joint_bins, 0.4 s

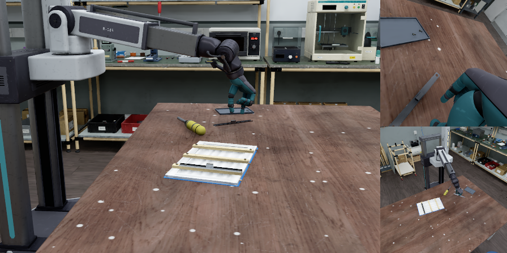R joints 16 81 171 21 -67 -57, 709 -128 822, -19 -13 -97, 79 57 -23, 16, tips 15 23 122, 15 72 123, 6 37 87, -8 32 79, -18 32 71. Torso joints 645. Base. Camera 660 -1649 1165, -8 96 -26, 100 8 0

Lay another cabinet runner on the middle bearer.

127 126 129 123 132 142 45 128 128 128 128 128 128 128 128 128 128 128 128 128 128 128 128 128 128 128
